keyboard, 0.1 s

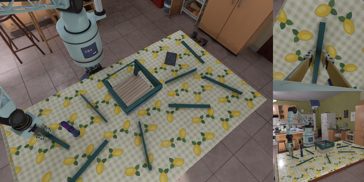R -593 1021 252, 0 100 0, 46 0 89, 25. Base. Camera 1050, 0 87 50, 100 0 0

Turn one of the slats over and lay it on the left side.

> x25
